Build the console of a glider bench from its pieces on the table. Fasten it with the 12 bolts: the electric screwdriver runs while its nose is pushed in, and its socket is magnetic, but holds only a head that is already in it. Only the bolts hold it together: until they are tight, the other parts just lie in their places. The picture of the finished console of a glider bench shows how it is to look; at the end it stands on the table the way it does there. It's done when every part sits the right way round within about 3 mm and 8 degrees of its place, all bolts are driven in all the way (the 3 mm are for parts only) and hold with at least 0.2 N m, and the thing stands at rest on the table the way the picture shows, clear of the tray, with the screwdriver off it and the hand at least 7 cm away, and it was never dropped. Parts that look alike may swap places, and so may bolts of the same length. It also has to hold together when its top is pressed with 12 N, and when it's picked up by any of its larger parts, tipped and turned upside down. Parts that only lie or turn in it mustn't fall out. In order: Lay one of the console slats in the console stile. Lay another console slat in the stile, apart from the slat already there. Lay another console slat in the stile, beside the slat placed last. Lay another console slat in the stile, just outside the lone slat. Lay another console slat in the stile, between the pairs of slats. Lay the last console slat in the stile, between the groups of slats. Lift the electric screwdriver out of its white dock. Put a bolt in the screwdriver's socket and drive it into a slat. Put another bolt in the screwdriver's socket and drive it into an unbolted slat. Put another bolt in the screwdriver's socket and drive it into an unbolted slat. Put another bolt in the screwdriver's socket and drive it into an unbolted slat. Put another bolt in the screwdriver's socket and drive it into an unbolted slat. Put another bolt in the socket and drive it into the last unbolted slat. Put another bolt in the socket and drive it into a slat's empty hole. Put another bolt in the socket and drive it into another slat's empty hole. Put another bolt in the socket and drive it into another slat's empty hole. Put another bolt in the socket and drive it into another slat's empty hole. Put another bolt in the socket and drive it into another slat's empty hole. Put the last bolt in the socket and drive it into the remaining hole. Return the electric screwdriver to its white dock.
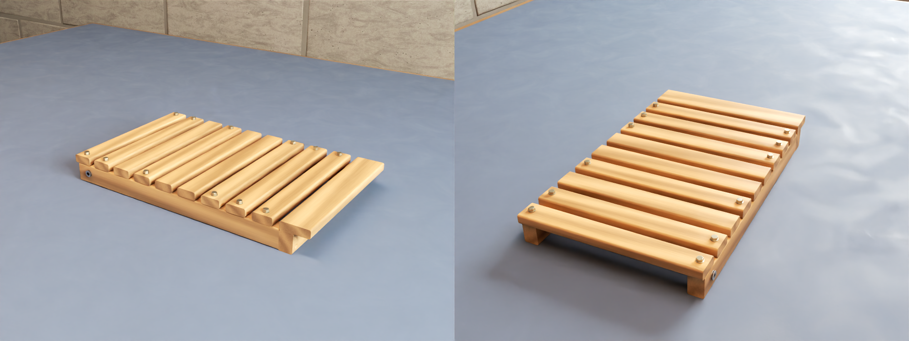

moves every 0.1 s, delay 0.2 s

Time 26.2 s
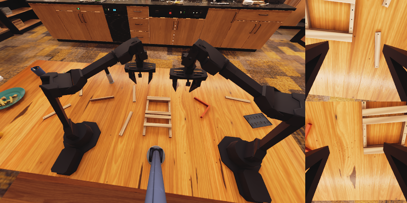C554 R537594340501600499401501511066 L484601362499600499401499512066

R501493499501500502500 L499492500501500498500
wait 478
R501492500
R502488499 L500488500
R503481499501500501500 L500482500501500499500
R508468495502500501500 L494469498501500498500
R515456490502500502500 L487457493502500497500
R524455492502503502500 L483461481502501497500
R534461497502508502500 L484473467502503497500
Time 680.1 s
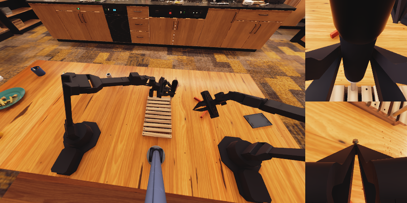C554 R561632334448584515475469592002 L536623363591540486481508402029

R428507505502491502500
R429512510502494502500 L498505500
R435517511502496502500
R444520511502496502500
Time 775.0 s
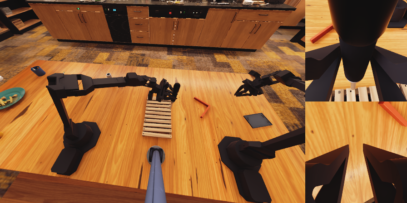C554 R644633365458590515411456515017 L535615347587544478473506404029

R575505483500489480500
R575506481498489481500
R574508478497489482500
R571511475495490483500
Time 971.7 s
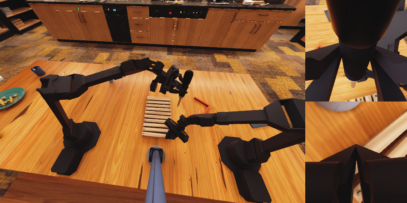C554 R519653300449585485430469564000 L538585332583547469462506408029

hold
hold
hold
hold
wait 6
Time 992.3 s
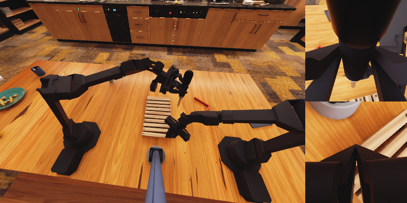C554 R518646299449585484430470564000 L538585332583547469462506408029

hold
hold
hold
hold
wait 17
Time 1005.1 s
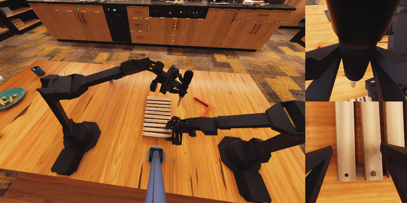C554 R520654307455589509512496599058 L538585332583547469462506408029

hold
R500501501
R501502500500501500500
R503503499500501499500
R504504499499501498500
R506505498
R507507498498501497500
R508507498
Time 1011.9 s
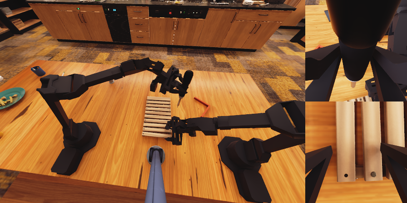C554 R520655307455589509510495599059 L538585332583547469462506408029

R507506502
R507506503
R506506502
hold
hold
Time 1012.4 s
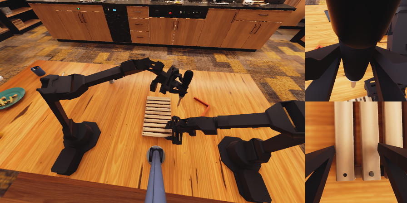C554 R520654307456589509511495599052 L538585332583547469462506408029

hold
hold
hold
hold
hold
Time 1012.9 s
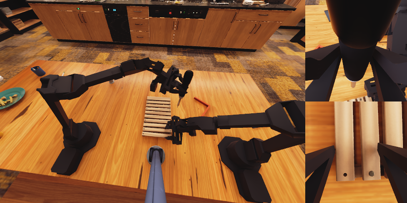C554 R520654307456589509511495599052 L538585332583547469462506408029

hold
hold
hold
hold
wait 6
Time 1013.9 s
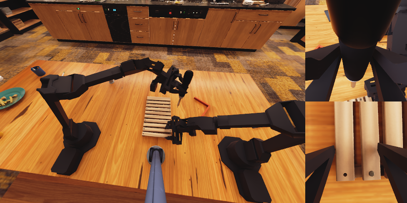C554 R520654307456589509511495599052 L538585332583547469462506408029

hold
hold
hold
hold
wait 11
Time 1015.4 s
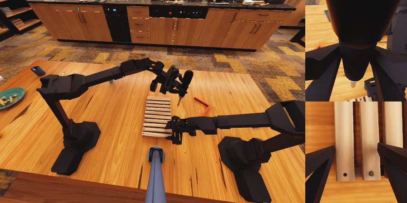C554 R520654307456589509511495599052 L538585332583547469462506408029

hold
hold
hold
hold
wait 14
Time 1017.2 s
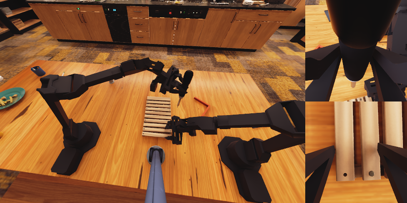C554 R520654307456589509511495599052 L538585332583547469462506408029

hold
hold
hold
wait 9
R506506502498503498496
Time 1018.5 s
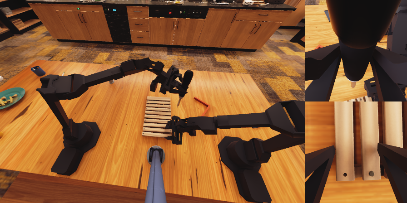C554 R520654307456589509511496599052 L538585332583547469462506408029

R506506502498503498506
hold
hold
hold
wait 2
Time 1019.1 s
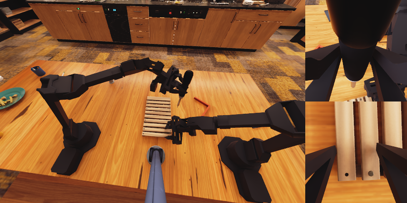C554 R520654307456589509511495599049 L538585332583547469462506408029

hold
hold
hold
hold
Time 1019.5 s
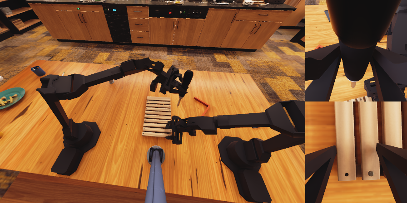C554 R520654307456589509511496599049 L538585332583547469462506408029

hold
hold
hold
hold
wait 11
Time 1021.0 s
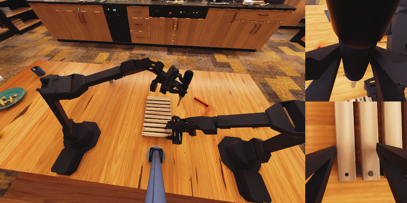C554 R520654307456589509511496599049 L538585332583547469462506408029

hold
hold
hold
hold
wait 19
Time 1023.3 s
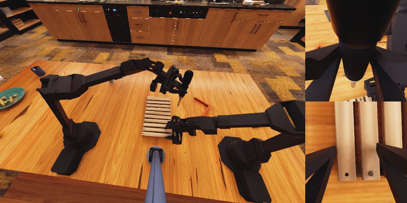C554 R520654307456589509511496599049 L538585332583547469462506408029

hold
hold
hold
hold
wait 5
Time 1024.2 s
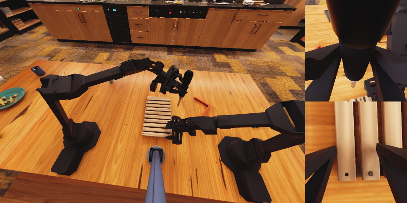C554 R520654307456589509511496599049 L538585332583547469462506408029

hold
hold
hold
hold
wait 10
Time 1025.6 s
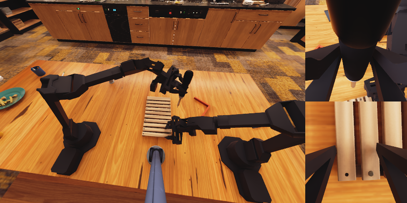C554 R520654307456589509511496599049 L538585332583547469462506408029

hold
hold
hold
hold
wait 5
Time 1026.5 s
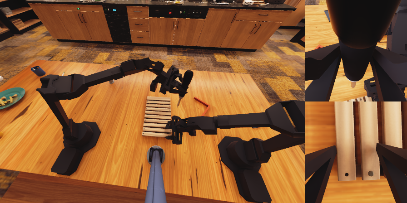C554 R520654307456589509511496599049 L538585332583547469462506408029

hold
hold
hold
hold
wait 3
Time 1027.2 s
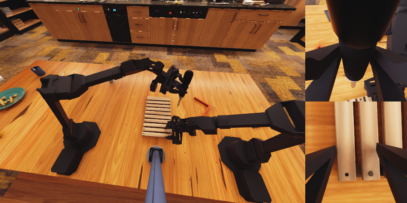C554 R520654307456589509511496599049 L538585332583547469462506408029

hold
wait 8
R506506501498503498514
R506506501498503498505
hold
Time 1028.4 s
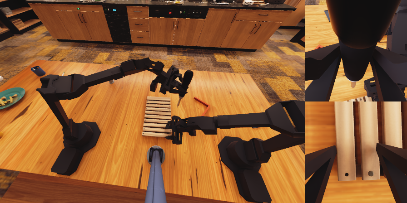C554 R520654307456589509511496599049 L538585332583547469462506408029

R502499504500502500500
R496489505501502503500
R495479504501501504500
R495470502501500504500
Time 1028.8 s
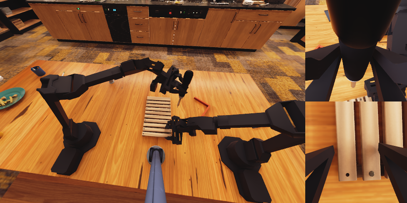C554 R520654307456589509511496599054 L538585332583547469462506408029

R506466501 L498475499
R522468499501499503500 L499469499
R541475501500500502500 L497465489501501495500
R556482505499502500500 L495467475501504494500
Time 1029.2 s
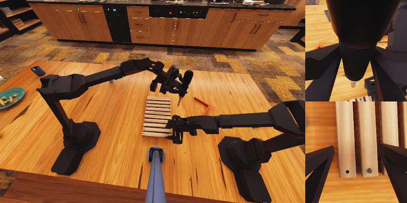C554 R520651307456589509511496599054 L538585332583547469462506408029

R562484514499505500500 L493478459501507493500
R563483523499507499500 L491488446500510493500
R563483529498509499500 L488497440500510493500
R563483531498510500500 L484506440499509494500
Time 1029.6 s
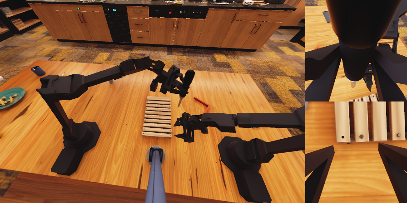C554 R535646308456590509511496599054 L538584328582547467460506409029

R562483528497510501500 L481512444499508494500
R560483524496510501500 L479515447499507495500
R555483518496510502500 L481519457499505496500
R549484513497509503500 L485524470499503497500
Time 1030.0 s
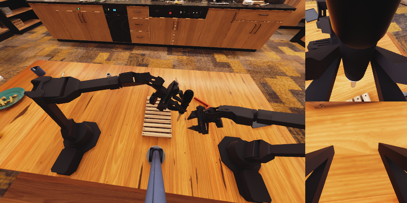C554 R556642318459591511520498598054 L535593310578547458449507414029

R540485509498507504500 L491524485499501497500
R531487506499505504500 L495520499
R520489503499504503500 L499513506498498497500
L501510508
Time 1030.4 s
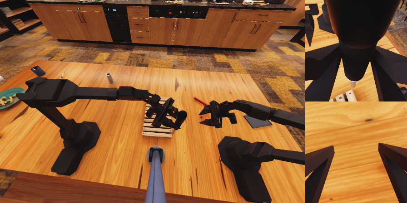C554 R573638323459591511529502596054 L530607298574547453444507418029

R503495501 L502506507
R499496502 L502500505
L501497503
L501495502
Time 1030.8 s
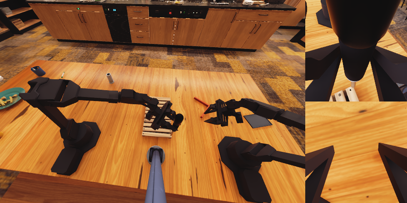C554 R578636324458590511532504595054 L529614299575546453444506417029

hold
hold
L502488502500499497500
L502482502500499496500
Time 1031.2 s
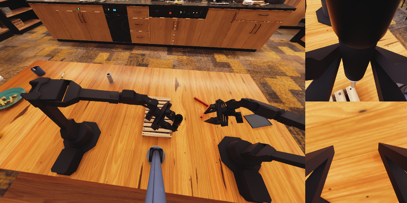C554 R578636324458590511532504595054 L529616300575546453444506417029

L502480502
hold
hold
L502479501500500495500
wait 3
